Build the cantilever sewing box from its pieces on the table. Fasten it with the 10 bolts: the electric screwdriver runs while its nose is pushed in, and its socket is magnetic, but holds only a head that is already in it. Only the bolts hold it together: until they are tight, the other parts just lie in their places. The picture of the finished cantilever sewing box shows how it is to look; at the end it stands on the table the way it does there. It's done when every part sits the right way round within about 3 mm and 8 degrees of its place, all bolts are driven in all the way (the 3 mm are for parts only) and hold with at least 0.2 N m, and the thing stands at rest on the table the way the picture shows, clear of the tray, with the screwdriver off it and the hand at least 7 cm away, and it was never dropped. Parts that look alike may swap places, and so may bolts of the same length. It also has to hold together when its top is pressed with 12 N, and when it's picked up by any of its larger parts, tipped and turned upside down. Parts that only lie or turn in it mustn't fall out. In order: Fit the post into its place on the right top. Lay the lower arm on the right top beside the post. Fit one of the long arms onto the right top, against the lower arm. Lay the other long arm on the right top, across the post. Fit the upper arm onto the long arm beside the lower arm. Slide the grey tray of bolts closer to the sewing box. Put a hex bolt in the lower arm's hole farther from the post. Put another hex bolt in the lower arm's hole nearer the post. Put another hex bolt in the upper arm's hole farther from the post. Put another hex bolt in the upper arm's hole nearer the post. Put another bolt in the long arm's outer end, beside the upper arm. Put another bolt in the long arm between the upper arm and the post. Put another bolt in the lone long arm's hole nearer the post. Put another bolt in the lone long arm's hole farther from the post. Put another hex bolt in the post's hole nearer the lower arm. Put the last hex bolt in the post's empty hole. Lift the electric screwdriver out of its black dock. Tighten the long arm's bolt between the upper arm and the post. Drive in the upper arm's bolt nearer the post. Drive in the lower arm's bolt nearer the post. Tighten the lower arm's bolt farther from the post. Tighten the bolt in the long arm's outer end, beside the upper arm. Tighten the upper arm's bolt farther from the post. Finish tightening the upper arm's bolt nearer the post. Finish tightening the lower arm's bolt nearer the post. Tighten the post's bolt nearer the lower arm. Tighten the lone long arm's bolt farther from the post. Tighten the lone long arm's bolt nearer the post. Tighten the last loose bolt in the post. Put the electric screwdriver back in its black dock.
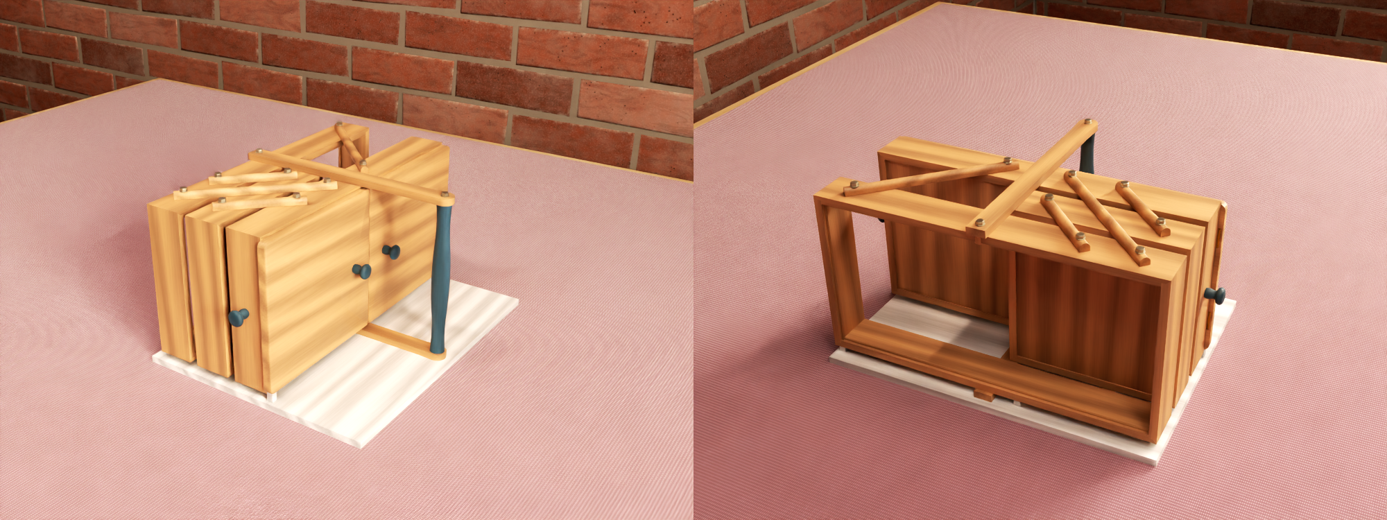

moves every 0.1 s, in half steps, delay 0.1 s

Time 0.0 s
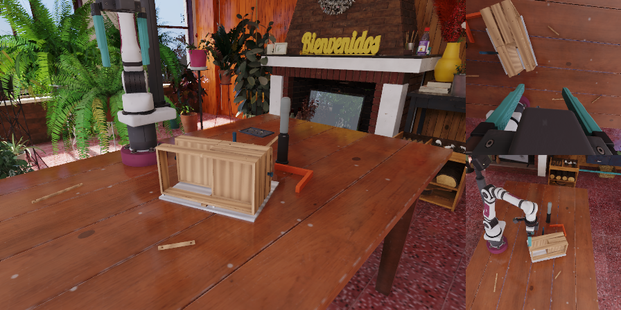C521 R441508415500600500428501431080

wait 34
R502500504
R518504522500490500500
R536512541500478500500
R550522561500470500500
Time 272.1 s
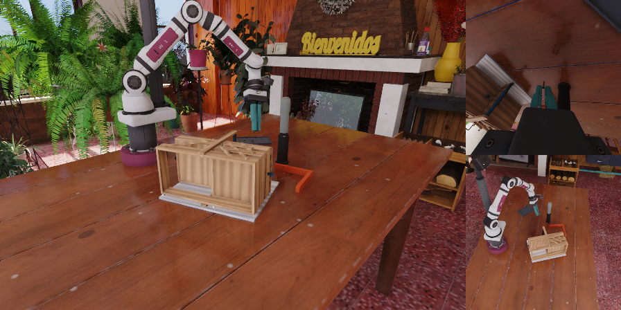C521 R521570496502589455589519541006

R479458396458526485500
R479458396458524485500
R480458397458524485500
R480458397458526485500
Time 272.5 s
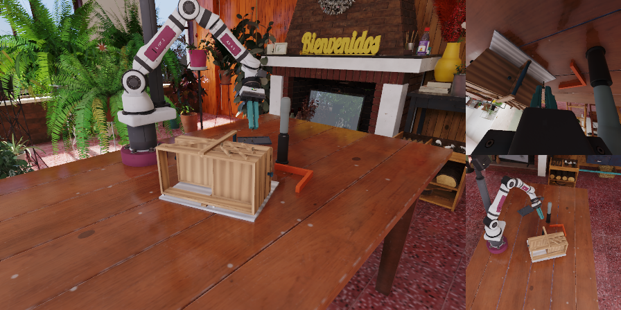C521 R517561474501573432596518520006

R479460396458526485500
R478464398460524486500
R477470402462522485500
R479478415466520487500
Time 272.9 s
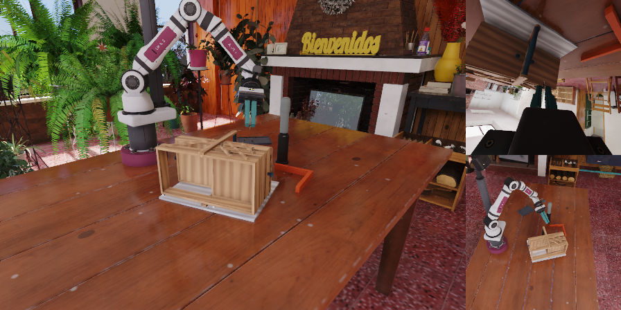C521 R512553453493552415599510498006

R485490434471516490500
R490498457481510494500
R495502481490504497500
hold
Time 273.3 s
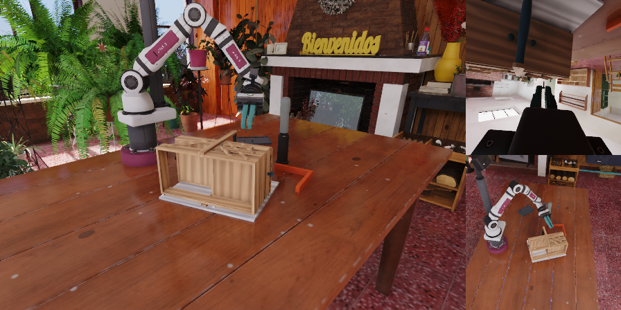C521 R509551439486536408599501486006

R502500501498500499500
hold
hold
hold
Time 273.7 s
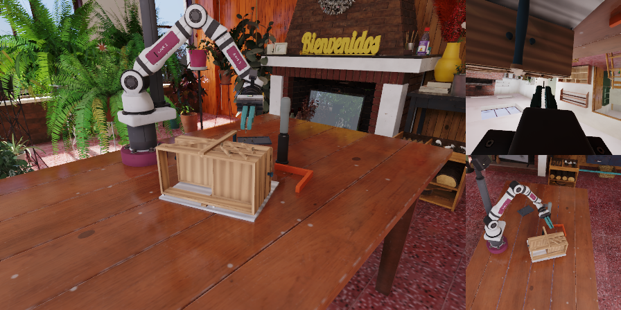C521 R509551438486535407599500485006

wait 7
R499500493
R495500472
R492500449501500498500
R489500443499500497500
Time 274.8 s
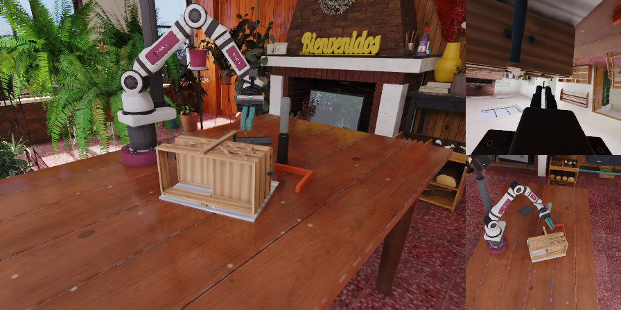C521 R508551434486535407599500485006

R492502449499500497500
R495506465499500497500
R496510479
R498512492
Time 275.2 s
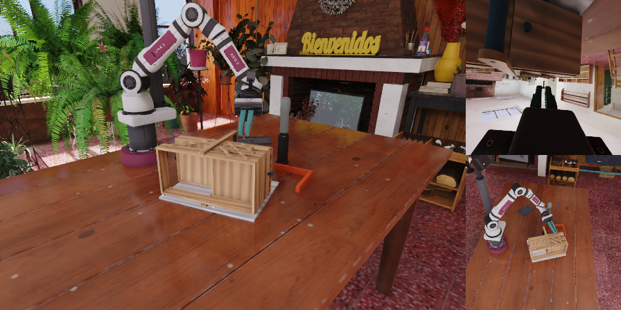C521 R507552425487535407599498485006

R501510498
R500508500
R500508500
hold
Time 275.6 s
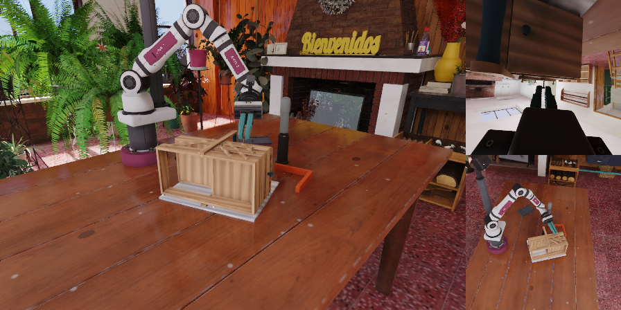C521 R507554425487535407599498485006

R500502500
hold
hold
hold
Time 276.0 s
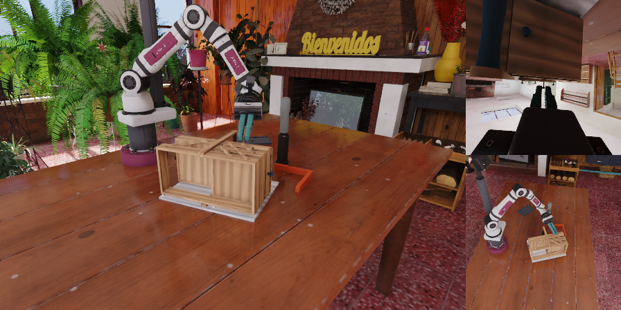C521 R507554425487535407599498485006

R500502500
R500506500
R500508500
R500506500
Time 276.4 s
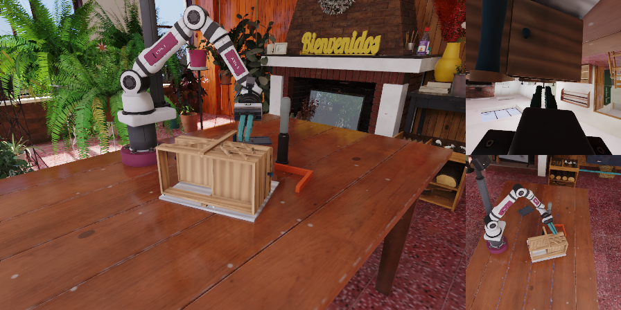C521 R507555425487535407599498485006

R500504500
R500504500
hold
hold
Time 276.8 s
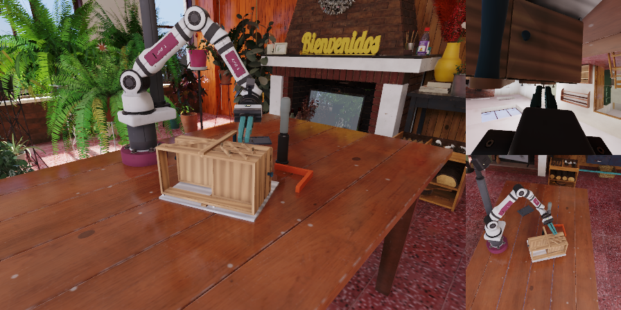C521 R507556425487535407599498485006

hold
hold
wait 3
R500500500500500500500
hold
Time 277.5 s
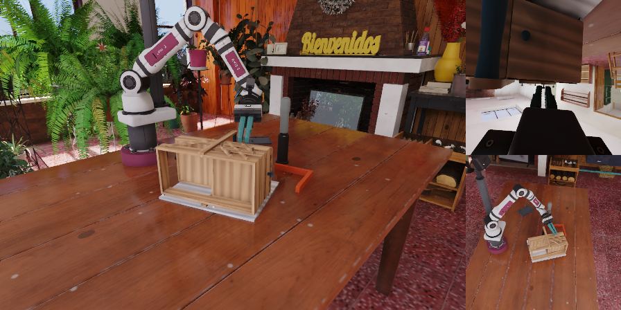C521 R507556425487534407599498485006

R500500500500500500515
R500500500500500500508
hold
hold
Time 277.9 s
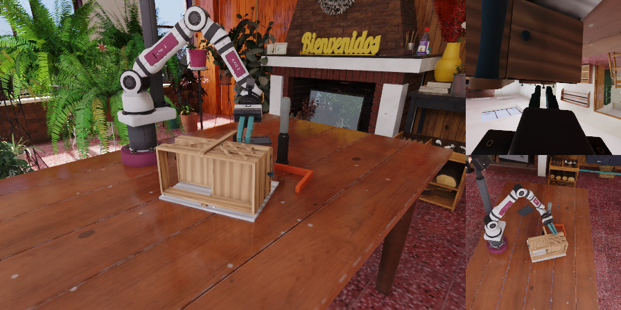C521 R507556425487534407599498485017

hold
R502492505
R501484514
R504478530
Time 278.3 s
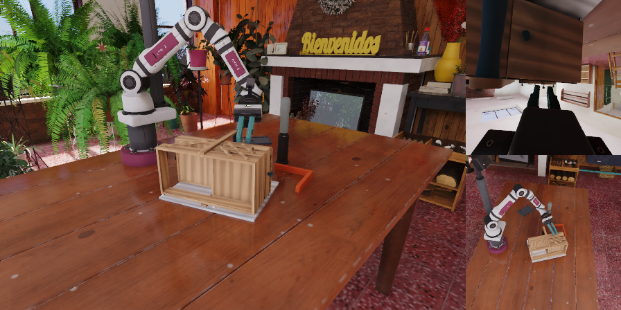C521 R507555425487534407599498485014

R508478546
R511482554
R508484555
R504490537
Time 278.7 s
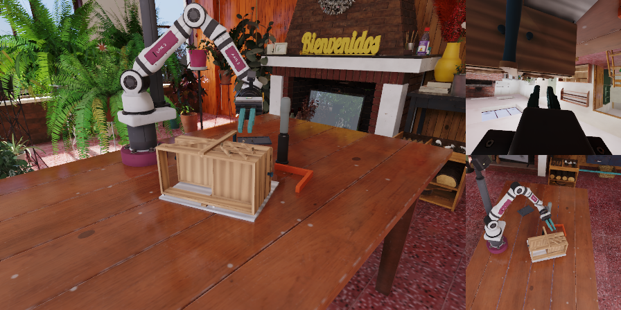C521 R508551434487535407599498485014

R503496515
hold
hold
hold
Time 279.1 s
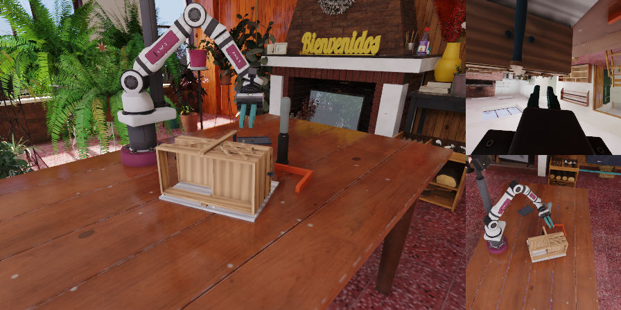C521 R509550438487534407599498485014

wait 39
R495496504500502500500
R482482520500506496500
R473470535500512491500
R473474547502522485500
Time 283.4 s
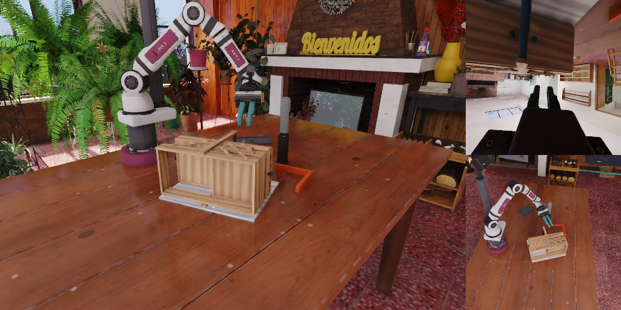C521 R507547441485535407598496483014

R480486555500530479497
R486498566502542471507
R491508573503550467500
R497518579503554463500
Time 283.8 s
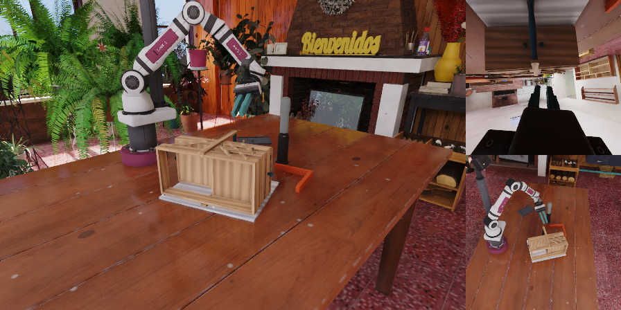C521 R503545453470540413589480460011

R501526579504556461500
R503532580504556461500
R504534578504556461500
R505536576504556461500
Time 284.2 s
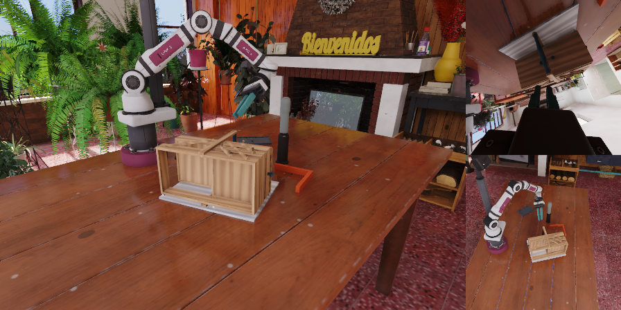C521 R503551472450554432554458427011

R508540576504556461500
R510542575504556461500
R512542576505556459500
R511542578505556459500
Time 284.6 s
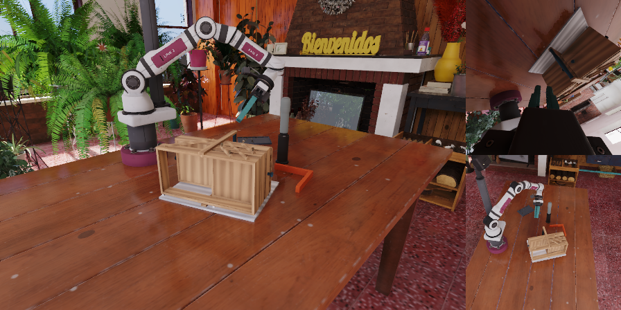C521 R505558486445568451516451414011

R513544579505558459500
R512546580505558459500
R514546581505556459500
R516546581505556459500
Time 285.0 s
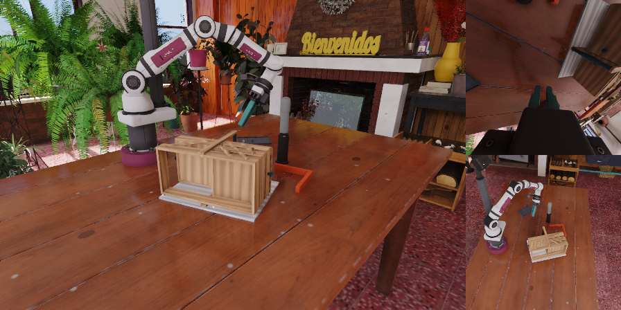C521 R507568502452583473468455417011

R518546582506558457500
R520546583506558457500
R522546584507556460500
R526546584507554460500
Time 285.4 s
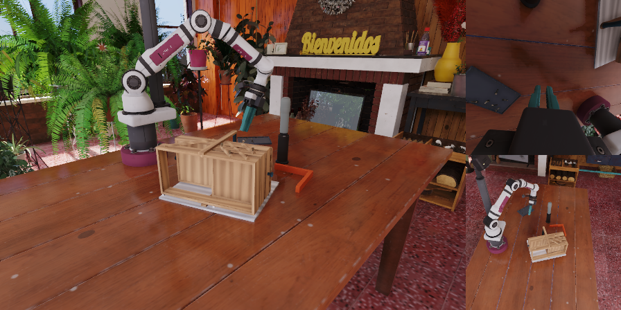C521 R511578519471595490428471437011

R528542580506552462500
R531536571504544468500
R534530561503534474500
R540524551505524480500
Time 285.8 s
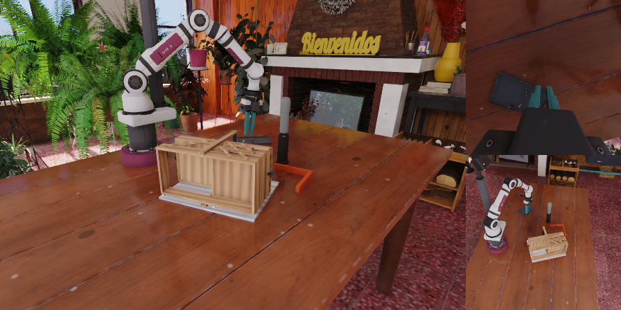C521 R517586534492600498407492465011

R540518539503516486500
R525510521
hold
hold
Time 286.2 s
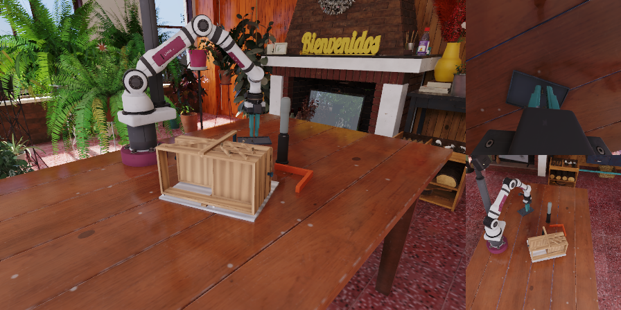C521 R523589540499600499404499474011

hold
hold
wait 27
R499506511492502498500
R493516524482502495500
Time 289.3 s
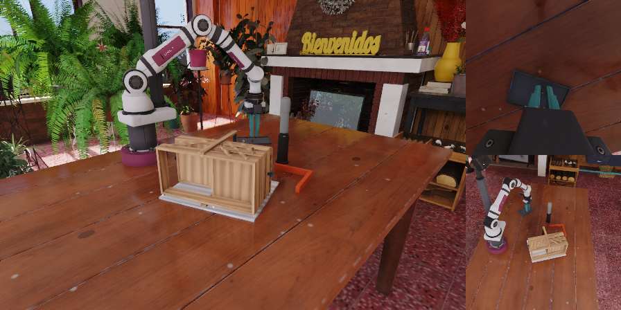C521 R523589540500600500404500474011

R491522527474502492500
R493522521470502492500
R498518512474502492500
R499516506482502495500
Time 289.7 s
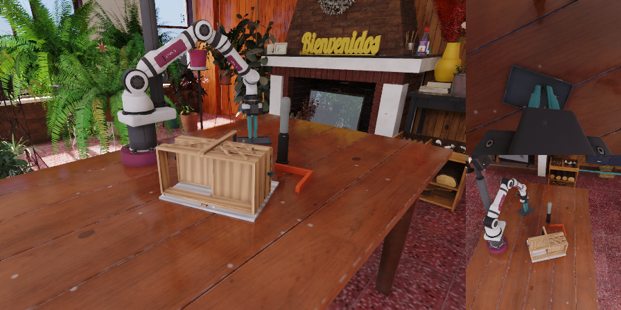C521 R521593545504599483403500475011

R498516503
R499516502
R500512500
hold
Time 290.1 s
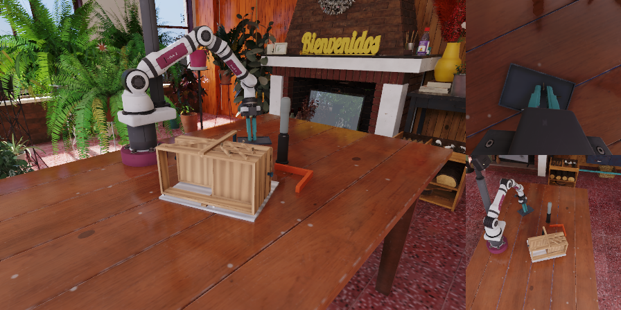C521 R521596546506597475403500476011

R500502500500500500489
hold
hold
hold
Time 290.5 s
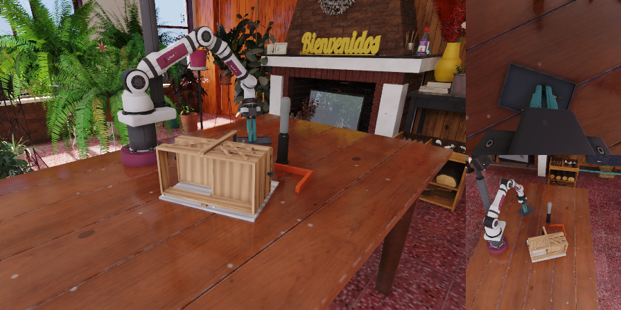C521 R521597546506597475403500476006

hold
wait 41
R498494499
R495474497
R489452487502502501500
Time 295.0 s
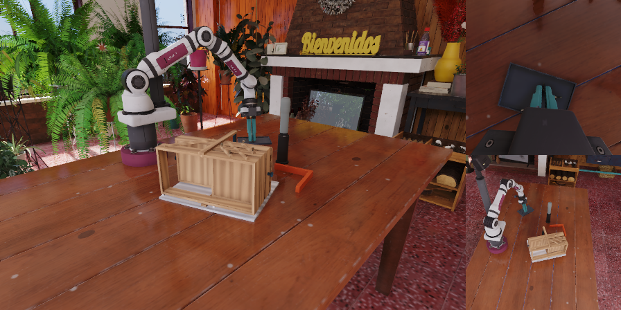C521 R521596546506597475403500476006

R480434466506506501500
R479426444511512504500
R486428428516518504500
R495434419519520506500
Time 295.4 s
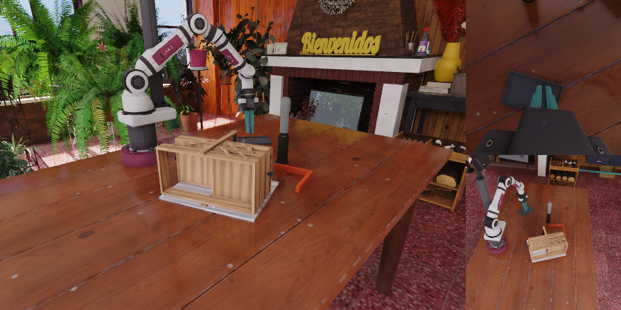C521 R518584540505598480402501480006

R503440414522522506500
R507444410523524504500
R508448408524526502500
R509452406525526500500
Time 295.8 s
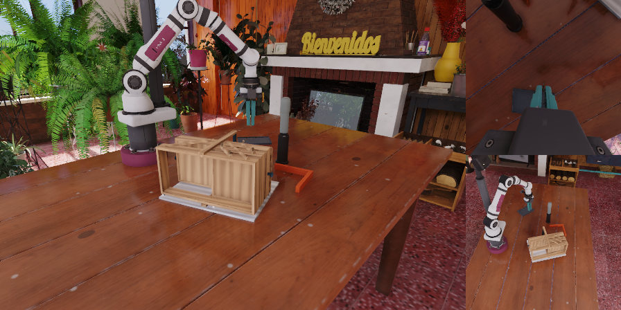C521 R518571522501600496400500495006

R509456406526526499500
R508458405527526497500
R506460404527528497500
R503462403528528495500
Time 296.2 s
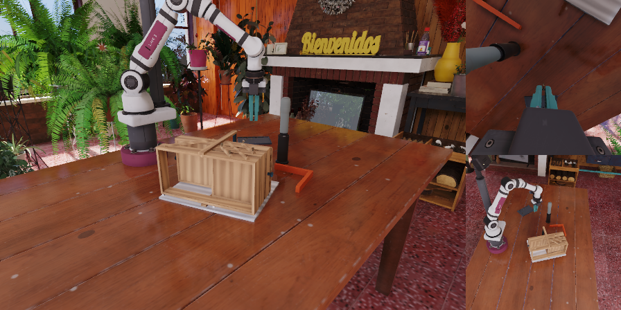C521 R520562503502599516401500514006

R499464401526526494500
R497466400526526492500
R493470399524528491500
R490472400525528489500
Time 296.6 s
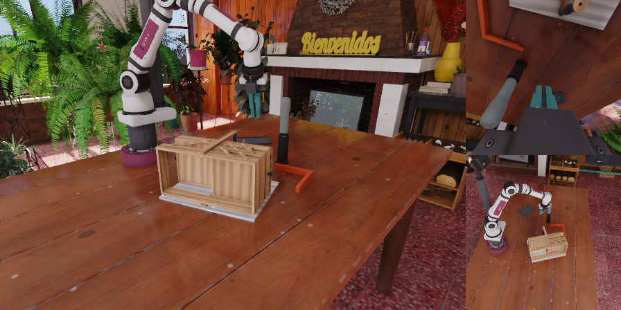C521 R520554483512593535406500533006

R487474401525526489500
R485474402526526487500
R481476400524528486500
R479478399522528485500
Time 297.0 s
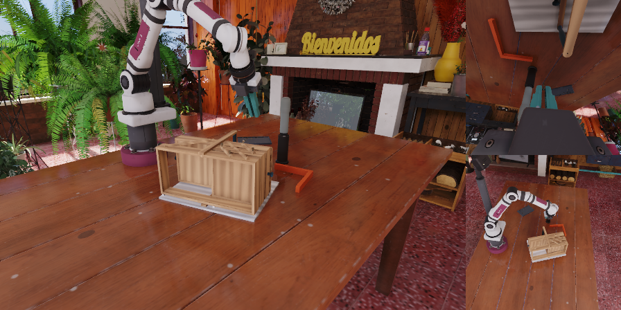C521 R517548462527584548414499550006

R474482400521526484500
R471484401522526482500
R468488399520526481500
R465492400518526480500
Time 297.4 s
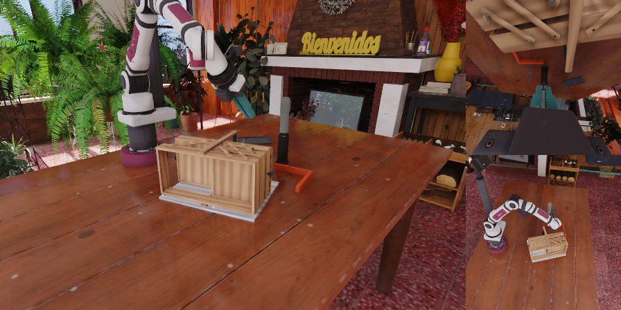C521 R512544441546571554425499566006

R463496399518526480500
R461502399516526479500
R458508400514526480500
R461516402514524480500
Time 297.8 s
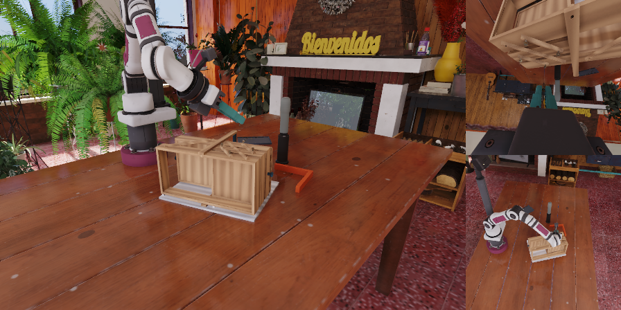C521 R503543418567554551439499579006

R469528404512522484500
R481538416508518486500
R494542437503512490500
R504536461
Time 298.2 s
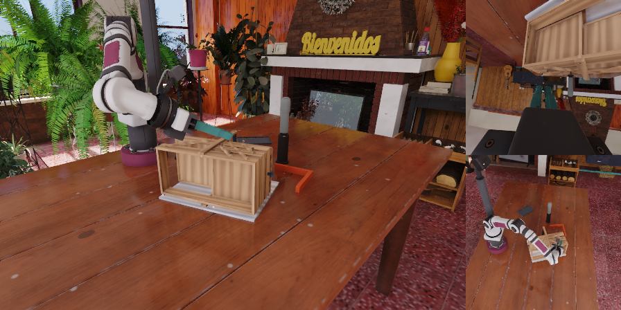C521 R498547401577543546449499586006

R506520481
R504508493500502500500
hold
hold
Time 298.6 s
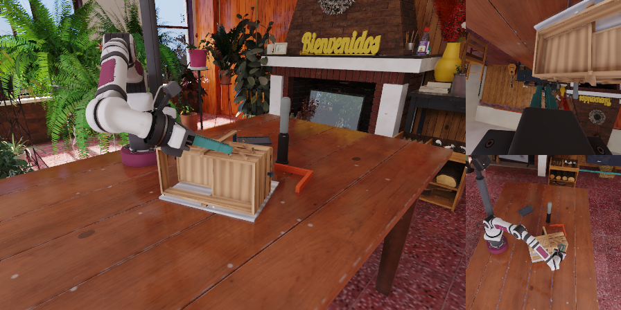C521 R499552396579541545451499587006

hold
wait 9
R510500506
R530500517502500501500
R542500524
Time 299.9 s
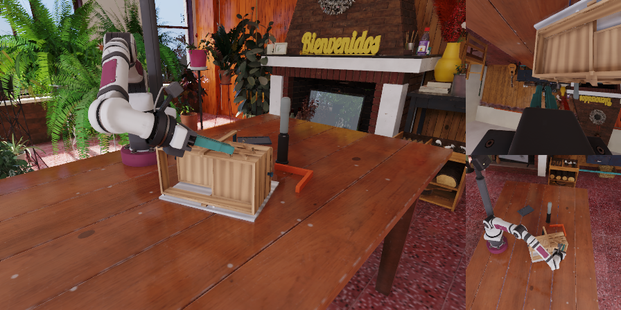C521 R500552397579541545451499587006

R543500522502500501500
R532504516502500501500
R519510511
R509512505502500501500
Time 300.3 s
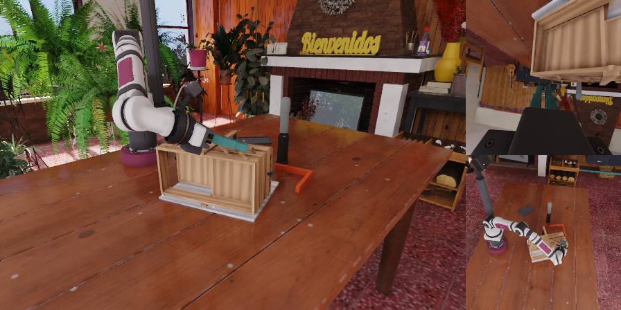C521 R508553401579541545451497587006

R503510502
R502508501
R500508500
R501508498
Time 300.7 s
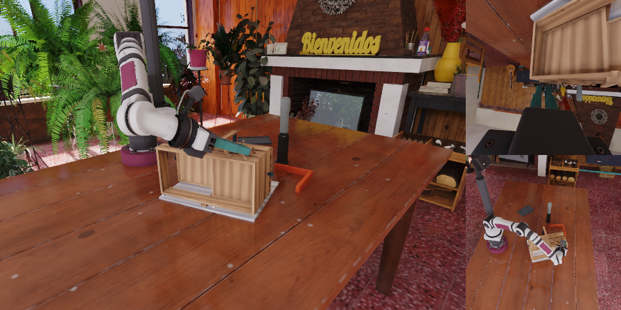C521 R509555401579541546451497587006

hold
R500506500
hold
hold
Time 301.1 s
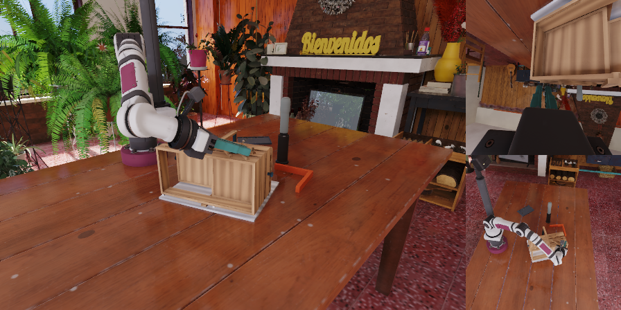C521 R509555401579541546451497587006

hold
R499502502
R499498502
hold
R500502500
R500504500
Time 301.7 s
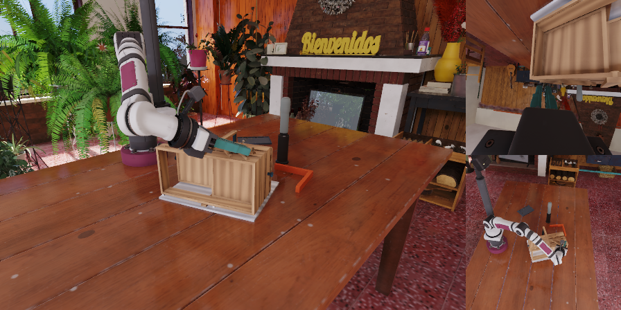C521 R509555401579541546451497587006

R500504500
hold
hold
hold
hold
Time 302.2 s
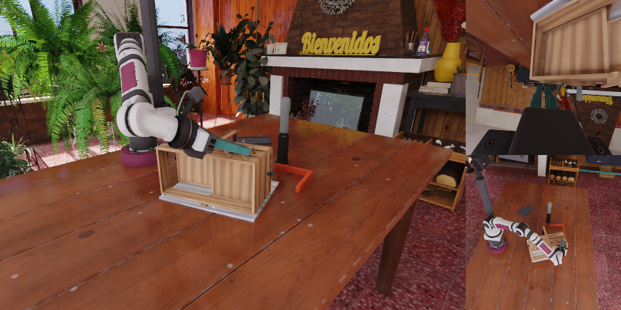C521 R509555401579541546451497587006

R502500501
R502496501
R502498501
R500504500
R500506500
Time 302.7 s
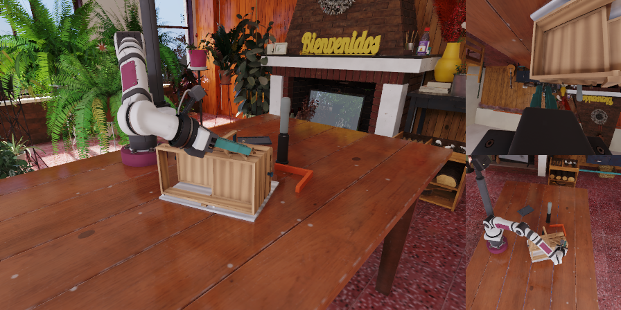C521 R509555402579541546451497587006

hold
hold
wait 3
R498500499
R498496499
